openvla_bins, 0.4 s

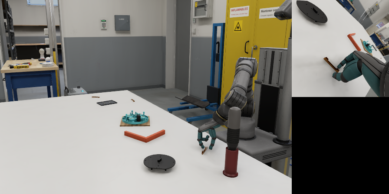R 240 194 1043, 7 98 20, -88 -4 47, 9, tips 13 25 105, 13 55 105, 6 37 62. Base. Camera 448, -1 -97 -23

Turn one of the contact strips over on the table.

128 128 128 128 128 128 1 128 130 127 129 126 127 128 128 124 128 128 128
